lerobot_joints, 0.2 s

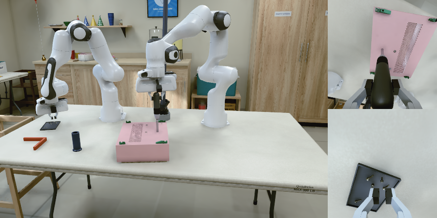R joints -29 19 -31 154 45 14 34, 191 -723 43, 0 0 -100, -68 74 0, 11. L joints 28 -1 7 127 0 54 56, 486 55 283, 0 1 -100, 34 -94 -1, 32. Camera 1748 316 617, -94 -17 -29, -17 99 -1
{"right_j1.pos": -29.4, "right_j2.pos": 19.1, "right_j3.pos": -30.9, "right_j4.pos": 153.7, "right_j5.pos": 45.4, "right_j6.pos": 13.9, "right_j7.pos": 34.0, "right_grip.pos": 13, "left_j1.pos": 28.4, "left_j2.pos": -0.8, "left_j3.pos": 7.2, "left_j4.pos": 127.1, "left_j5.pos": -0.4, "left_j6.pos": 53.8, "left_j7.pos": 56.0, "left_grip.pos": 40}

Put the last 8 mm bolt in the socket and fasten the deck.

{"right_j1.pos": -30.9, "right_j2.pos": 20.6, "right_j3.pos": -28.8, "right_j4.pos": 152.9, "right_j5.pos": 48.2, "right_j6.pos": 13.4, "right_j7.pos": 33.4, "right_grip.pos": 14, "left_j1.pos": 28.4, "left_j2.pos": -0.9, "left_j3.pos": 7.2, "left_j4.pos": 127.5, "left_j5.pos": 0.0, "left_j6.pos": 53.2, "left_j7.pos": 55.7, "left_grip.pos": 0}
